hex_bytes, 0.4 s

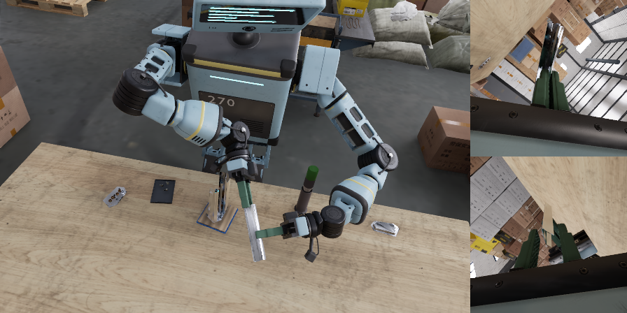R 95 768 645, 21 51 -84, 37 75 55, 29. L 131 802 567, -98 10 -19, 2 -86 -51, 3. Base. Camera 1007, 5 67 74, 100 -8 0

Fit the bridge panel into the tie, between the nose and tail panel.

8078069628077F9806BD1800800800800800800FFD800800800
